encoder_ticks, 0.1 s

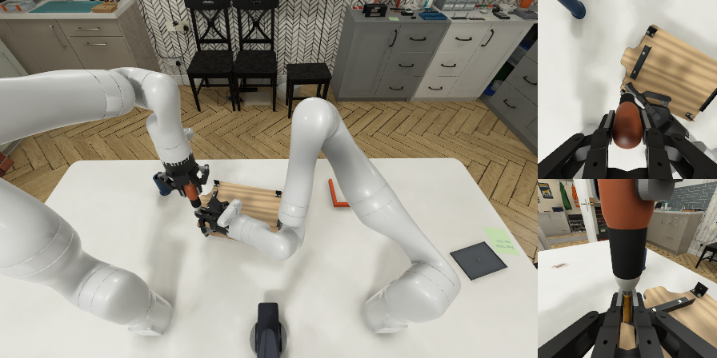R joints 37 62 -40 131 -8 -81 35, 333 211 900, 48 83 -30, 87 -50 0, 10. L joints 19 2 -3 113 0 65 -35, 338 220 1024, 0 0 -100, 22 -97 0, 34. Camera -84 -1 1581, 63 -1 -77, -1 -100 0
2473,2757,1597,3535,1953,1121,2442,10,2260,2071,2013,3337,2054,2782,1653,34

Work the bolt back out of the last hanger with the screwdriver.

2473,2756,1597,3535,1951,1121,2444,0,2259,2070,2014,3338,2052,2779,1655,0
